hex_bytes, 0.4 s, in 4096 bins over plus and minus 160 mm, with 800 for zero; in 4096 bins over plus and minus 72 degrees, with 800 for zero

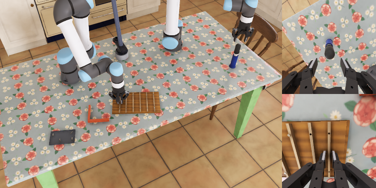R -156 1356 1201, 0 100 -1, -100 0 -1, 15. L 660 1146 1561, 1 100 0, -100 1 -3, 61. Camera 2151, -1 73 68, 100 1 0

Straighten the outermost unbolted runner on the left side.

8048017F4800800800FF980180080080080080049C
